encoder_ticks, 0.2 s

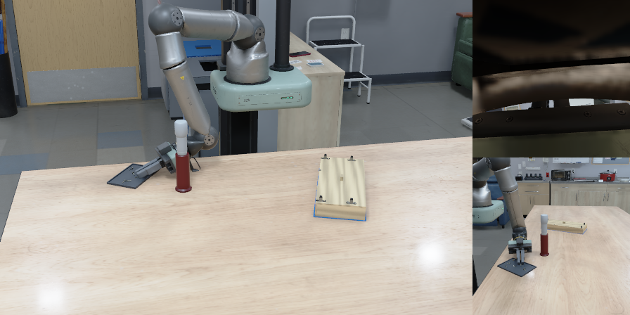R joints 53 71 18 122 -145 88 -8, 367 -390 17, 20 -91 -37, 98 21 0, 6. Torso joints 564. Base. Camera 2040 -420 771, -90 17 -39, 19 98 0
2649,2858,2254,3436,394,3046,1958,6,564,0,0,2048

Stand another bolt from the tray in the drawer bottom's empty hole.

2650,2852,2254,3442,396,3044,1957,0,564,0,0,2048
